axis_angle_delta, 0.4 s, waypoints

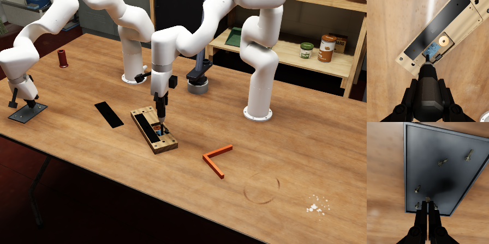R 521 -565 47, -25 -5 -97, 21 -98 0, 2. L 419 57 184, 0 -4 -100, -99 -14 1, 30. Camera 1548 773 1049, -71 -39 -58, -48 88 0

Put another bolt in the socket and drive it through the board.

right gripper: 0.0
left position: 0.0 0.1 -0.3; rotation: -0.01 0.02 -1.00 17.5; gripper: 0.0
